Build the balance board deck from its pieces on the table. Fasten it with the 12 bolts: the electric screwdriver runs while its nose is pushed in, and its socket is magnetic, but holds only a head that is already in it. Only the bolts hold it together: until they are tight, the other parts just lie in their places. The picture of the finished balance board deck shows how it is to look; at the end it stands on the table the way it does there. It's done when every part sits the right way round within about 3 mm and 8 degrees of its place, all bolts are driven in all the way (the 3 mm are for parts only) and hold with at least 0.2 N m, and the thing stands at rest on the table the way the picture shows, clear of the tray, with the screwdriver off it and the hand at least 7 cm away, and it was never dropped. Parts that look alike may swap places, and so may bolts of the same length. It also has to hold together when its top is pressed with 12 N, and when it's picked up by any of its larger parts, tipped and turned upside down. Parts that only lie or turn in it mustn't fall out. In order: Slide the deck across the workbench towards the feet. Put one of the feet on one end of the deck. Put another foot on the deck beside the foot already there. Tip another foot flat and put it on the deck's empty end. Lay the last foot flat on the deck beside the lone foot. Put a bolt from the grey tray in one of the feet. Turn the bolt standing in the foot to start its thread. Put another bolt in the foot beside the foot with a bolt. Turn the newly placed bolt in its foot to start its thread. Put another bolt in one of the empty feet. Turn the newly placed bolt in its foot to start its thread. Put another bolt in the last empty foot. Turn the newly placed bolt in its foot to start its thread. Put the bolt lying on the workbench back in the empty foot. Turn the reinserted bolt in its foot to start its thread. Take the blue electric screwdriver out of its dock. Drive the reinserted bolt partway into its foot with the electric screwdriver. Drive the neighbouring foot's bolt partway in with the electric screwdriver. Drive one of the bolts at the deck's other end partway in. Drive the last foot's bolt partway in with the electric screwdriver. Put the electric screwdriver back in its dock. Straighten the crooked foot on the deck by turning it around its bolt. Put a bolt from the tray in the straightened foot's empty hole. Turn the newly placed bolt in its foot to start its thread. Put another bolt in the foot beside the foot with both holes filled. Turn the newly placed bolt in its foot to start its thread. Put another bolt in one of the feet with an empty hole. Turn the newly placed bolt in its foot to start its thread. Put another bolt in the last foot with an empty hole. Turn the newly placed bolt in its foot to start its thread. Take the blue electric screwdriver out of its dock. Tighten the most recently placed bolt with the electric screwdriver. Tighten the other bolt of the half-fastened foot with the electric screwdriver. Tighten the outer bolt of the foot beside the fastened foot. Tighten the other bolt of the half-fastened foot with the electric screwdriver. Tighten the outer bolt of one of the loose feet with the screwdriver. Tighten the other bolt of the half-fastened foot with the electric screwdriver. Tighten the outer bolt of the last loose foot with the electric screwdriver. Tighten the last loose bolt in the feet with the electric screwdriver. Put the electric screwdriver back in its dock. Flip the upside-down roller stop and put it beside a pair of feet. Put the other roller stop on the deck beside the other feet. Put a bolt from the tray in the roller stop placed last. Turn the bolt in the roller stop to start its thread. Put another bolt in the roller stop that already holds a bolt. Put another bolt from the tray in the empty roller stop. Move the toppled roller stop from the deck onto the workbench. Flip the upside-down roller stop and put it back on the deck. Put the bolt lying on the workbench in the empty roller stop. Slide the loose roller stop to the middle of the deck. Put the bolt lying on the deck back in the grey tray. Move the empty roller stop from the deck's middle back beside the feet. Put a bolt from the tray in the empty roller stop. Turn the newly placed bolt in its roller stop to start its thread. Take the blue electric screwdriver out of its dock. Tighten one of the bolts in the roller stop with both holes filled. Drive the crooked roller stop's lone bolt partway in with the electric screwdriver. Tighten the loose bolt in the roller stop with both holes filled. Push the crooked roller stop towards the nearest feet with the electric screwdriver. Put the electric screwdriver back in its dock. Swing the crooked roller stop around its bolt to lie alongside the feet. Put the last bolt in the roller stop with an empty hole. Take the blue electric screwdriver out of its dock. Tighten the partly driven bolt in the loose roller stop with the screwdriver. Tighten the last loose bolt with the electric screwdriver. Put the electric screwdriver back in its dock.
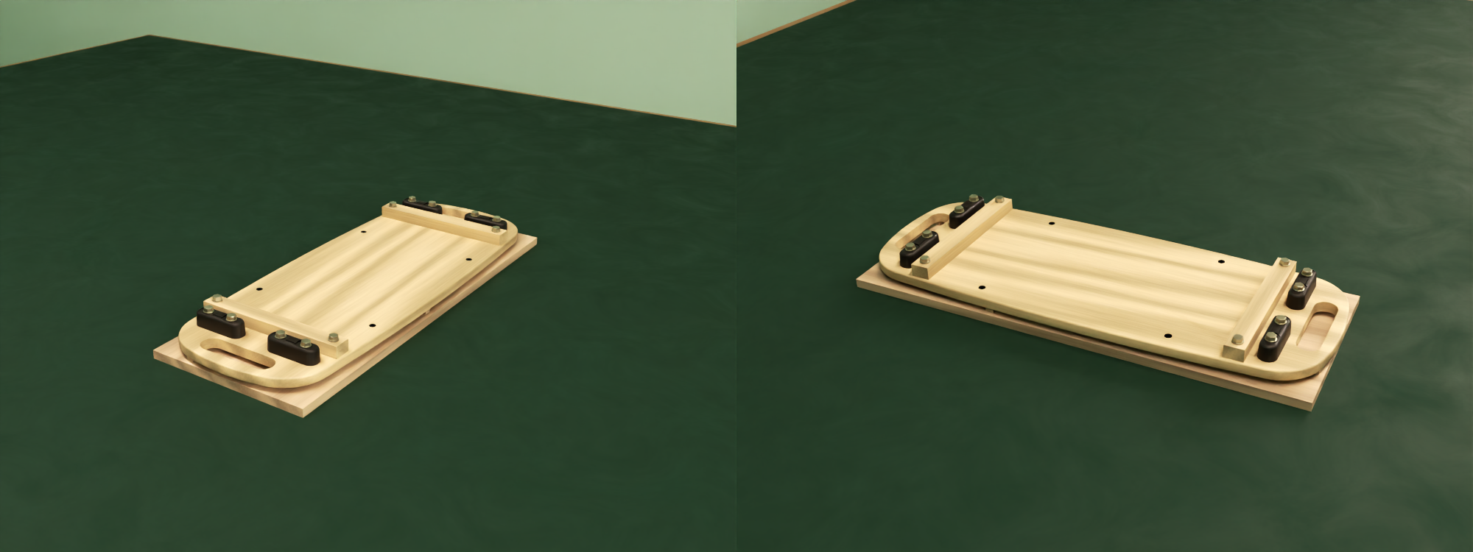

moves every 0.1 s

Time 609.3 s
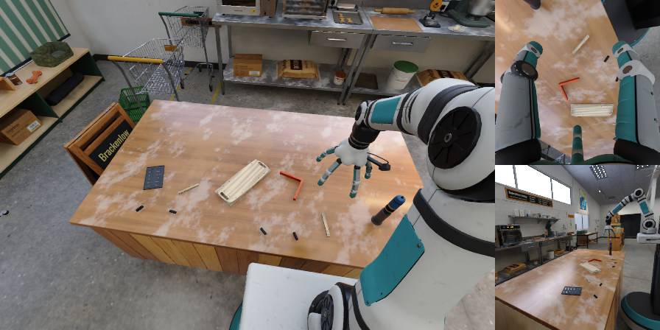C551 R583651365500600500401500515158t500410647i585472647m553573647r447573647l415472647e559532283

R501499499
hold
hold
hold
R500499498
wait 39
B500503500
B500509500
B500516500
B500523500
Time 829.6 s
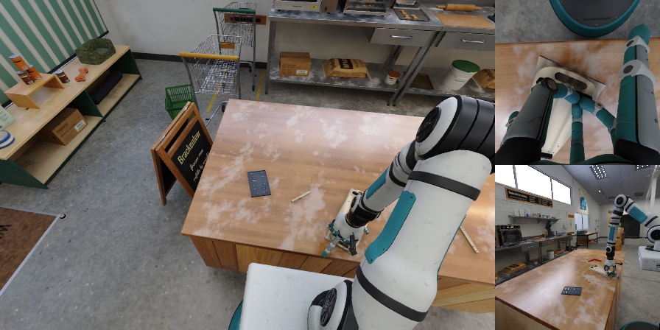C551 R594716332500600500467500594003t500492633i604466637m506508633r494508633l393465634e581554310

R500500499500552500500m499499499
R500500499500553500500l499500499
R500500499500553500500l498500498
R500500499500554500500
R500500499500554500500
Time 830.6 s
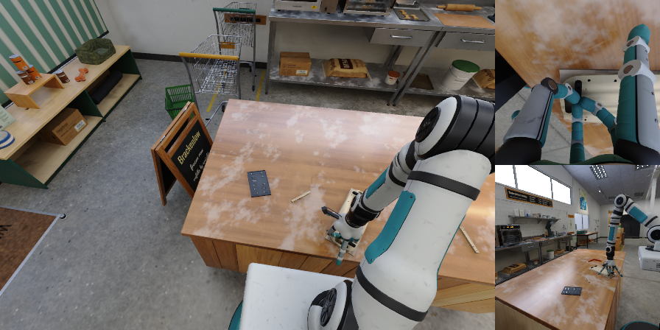C551 R593716331500600499600500501003t500492633i604466637m507508633r494508633l396467637e581554310

R499500500500553500500
R499500500500554500500
R500499499500554499500
R500500499500553499500m498499499
R500500499501553500500
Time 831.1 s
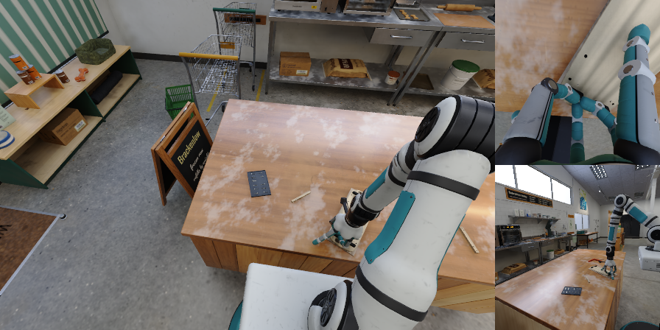C551 R593716332500600500546500411002t500492633i604466637m507508632r494507633l396467637e581554310

R500500499501553500500
R500500499500552500500
R500500500500540500500t500501500i502499498m499499500r500499500l498499498
R500499500500519500500t500501500i501500500m501500500r500501500l499500500
R500498499500496500500t500499500
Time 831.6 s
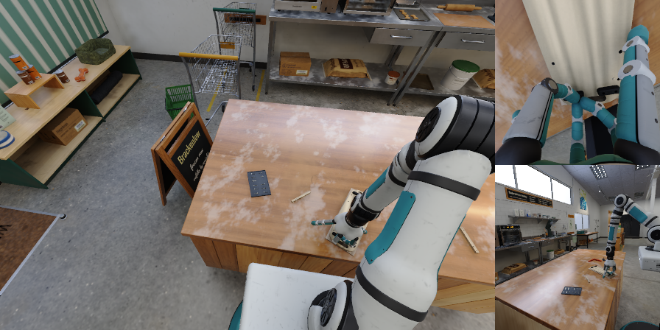C551 R593716332500600500482500402003t500492633i603466638m507508633r494507633l397467638e581554310

R500497499500474500500m501501500r499501500
R500495499500461500500t500498500m501501500r499501500
R500493499500455500500i499500501m501502500r498502500
R501491499500453500500t500494500i503499497m503504500r497504500l497498497
R501490499500452500500t500491500i506498495m504507500r495506500l494498495
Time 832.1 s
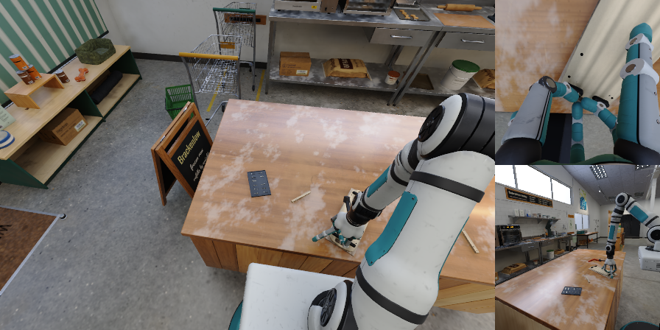C551 R594712332500600500556500417010t500488633i605466636m509511632r492511633l394466635e580552308

R502490497500452500500t500497499m501502500r499501499l494497494
R503490493500452500500t500498499i507498494m501503500r499502499l495498495
R505491491500455500500m499500500r500501500l497499497
R505493491500460501500t500499500i503499497
R504495493500469501500l498500499
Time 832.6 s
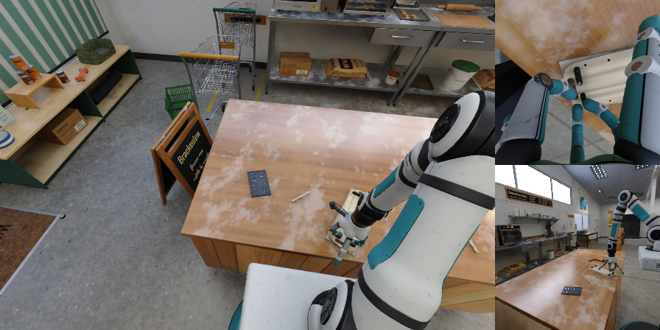C551 R595708329500600500598500478017t500484632i612464631m510514632r490513632l388464630e580548303

R503497495500479500500m500499500
R502498497500488500500i502499498
Ri503499497
hold
hold
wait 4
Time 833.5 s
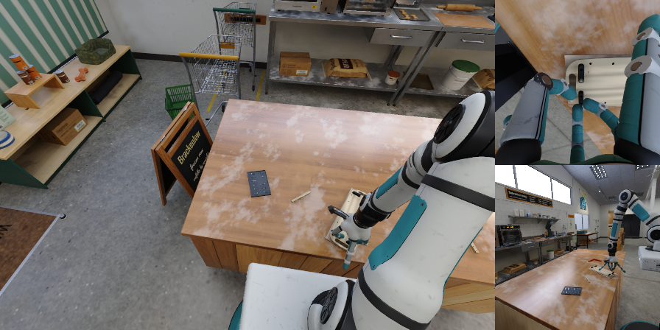C551 R596708328500600500600500499017t500484632i612464630m510513632r490513633l387464629e580547302

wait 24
R499499500
R486499511
R470499525500499500500
R461500533
R460500535500499500500
